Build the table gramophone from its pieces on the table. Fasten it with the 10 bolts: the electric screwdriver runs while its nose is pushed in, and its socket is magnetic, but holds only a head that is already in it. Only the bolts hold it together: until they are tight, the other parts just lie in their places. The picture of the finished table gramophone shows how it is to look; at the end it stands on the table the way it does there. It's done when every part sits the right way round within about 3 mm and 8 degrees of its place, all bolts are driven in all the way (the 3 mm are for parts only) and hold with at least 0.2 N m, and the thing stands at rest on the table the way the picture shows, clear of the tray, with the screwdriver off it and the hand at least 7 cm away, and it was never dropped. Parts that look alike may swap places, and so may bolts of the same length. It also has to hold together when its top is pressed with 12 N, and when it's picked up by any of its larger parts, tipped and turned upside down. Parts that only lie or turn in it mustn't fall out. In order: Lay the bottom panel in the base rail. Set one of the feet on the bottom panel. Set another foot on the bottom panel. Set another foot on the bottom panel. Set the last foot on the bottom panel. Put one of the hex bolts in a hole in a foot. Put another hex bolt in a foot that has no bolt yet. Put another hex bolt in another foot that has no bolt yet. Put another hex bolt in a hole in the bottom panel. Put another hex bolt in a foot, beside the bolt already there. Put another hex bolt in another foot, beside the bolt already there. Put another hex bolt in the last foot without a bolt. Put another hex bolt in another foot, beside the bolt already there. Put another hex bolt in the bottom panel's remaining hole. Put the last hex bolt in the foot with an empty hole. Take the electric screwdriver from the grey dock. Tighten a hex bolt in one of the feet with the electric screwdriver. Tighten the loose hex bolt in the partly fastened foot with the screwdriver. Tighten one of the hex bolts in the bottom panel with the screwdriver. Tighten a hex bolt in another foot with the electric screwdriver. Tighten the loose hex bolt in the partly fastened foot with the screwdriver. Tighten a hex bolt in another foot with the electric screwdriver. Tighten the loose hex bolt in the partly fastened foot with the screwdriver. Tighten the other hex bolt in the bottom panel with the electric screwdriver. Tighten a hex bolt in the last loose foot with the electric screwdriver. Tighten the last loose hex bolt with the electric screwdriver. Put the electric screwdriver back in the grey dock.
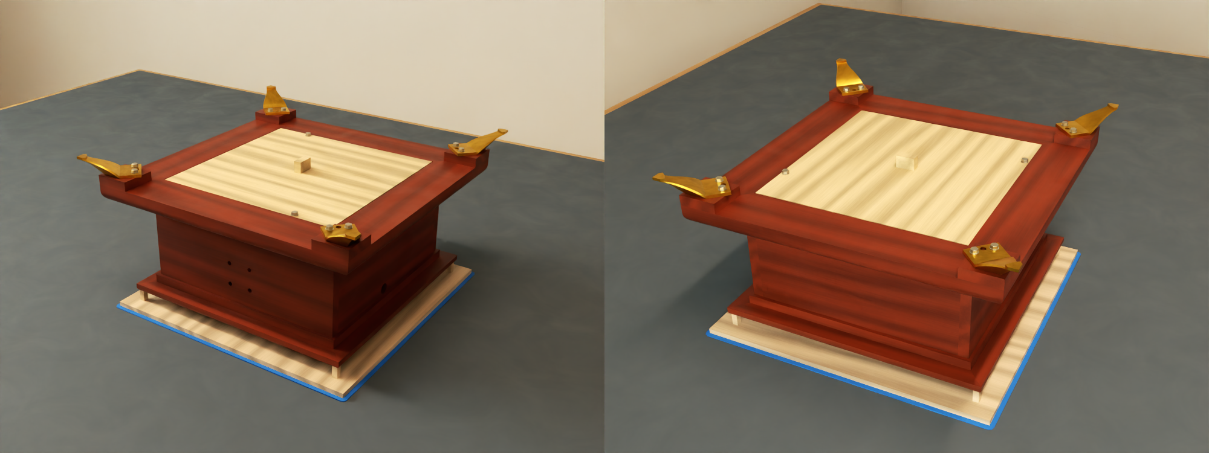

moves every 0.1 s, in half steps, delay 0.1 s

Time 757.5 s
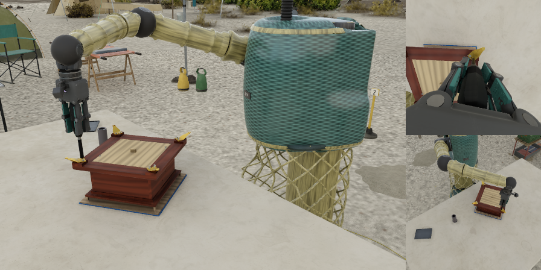C523 R402606517500600499413500550029e438540632

R500510498
hold
R500510498
hold
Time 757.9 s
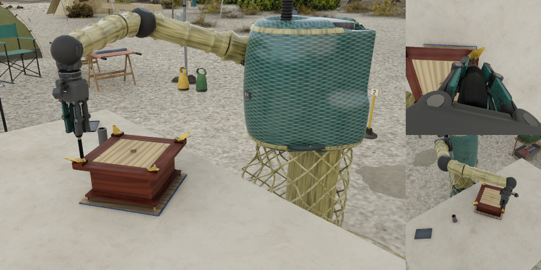C523 R402607517500600500413500550029e438540631

hold
R500510500
hold
R500510500
